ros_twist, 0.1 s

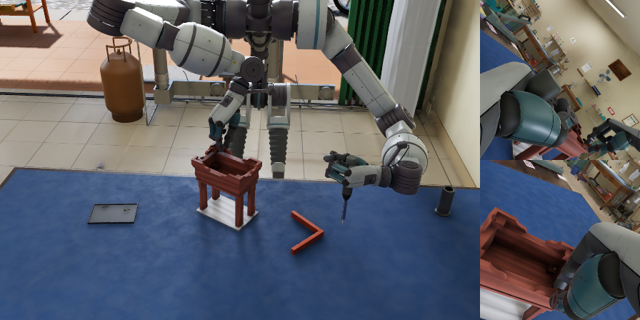R 531 -87 973, 5 -6 -100, 76 -65 8, 0, tips 22 47 153, 25 70 155, 8 56 79. L 619 224 986, -51 -86 3, -86 51 -7, 0, tips 47 -80 126, 30 -52 80, 8 -50 80. Base. Camera 1868 71 1803, -83 -7 -55, -8 100 0

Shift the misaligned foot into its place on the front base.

right_twist: {linear: {x: 0.000, y: 0.000, z: 0.000}, angular: {x: 0.00, y: 0.00, z: 0.00}}
right_gripper: {position: 0.000}
right_thumb: {thumb_x: 0.000, thumb_y: 0.000, thumb_z: 0.000}
right_index: {index_x: 0.000, index_y: 0.000, index_z: 0.000}
right_middle: {middle_x: 0.000, middle_y: 0.000, middle_z: 0.000}
left_twist: {linear: {x: 0.000, y: 0.000, z: 0.000}, angular: {x: 0.00, y: 0.00, z: 0.00}}
left_gripper: {position: 0.000}
left_thumb: {thumb_x: 0.000, thumb_y: 0.000, thumb_z: 0.000}
left_index: {index_x: 0.000, index_y: 0.000, index_z: 0.000}
left_middle: {middle_x: 0.000, middle_y: 0.000, middle_z: 0.000}
cmd_vel: {linear: {x: 0.000, y: 0.000}, angular: {z: 0.00}}
